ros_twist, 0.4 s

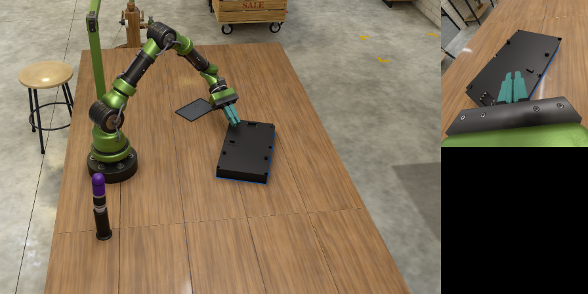R 441 103 852, 35 -76 -55, -92 -38 -6, 6. Camera 143 -1389 1902, 13 78 -61, 99 -14 3

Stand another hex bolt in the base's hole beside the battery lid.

twist: {linear: {x: -0.011, y: 0.009, z: -0.002}, angular: {x: -0.65, y: -0.26, z: 0.23}}
gripper: {position: 0.000}
